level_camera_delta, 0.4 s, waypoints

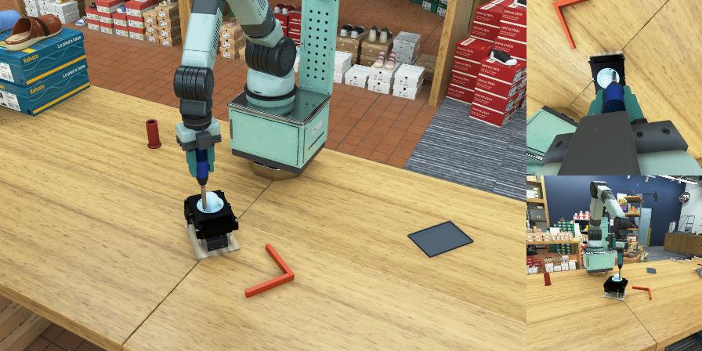R -153 718 1077, 0 100 0, -90 0 -44, 33. Camera 973, 0 57 82, 100 0 0

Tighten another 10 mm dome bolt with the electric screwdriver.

R500503501500500500467
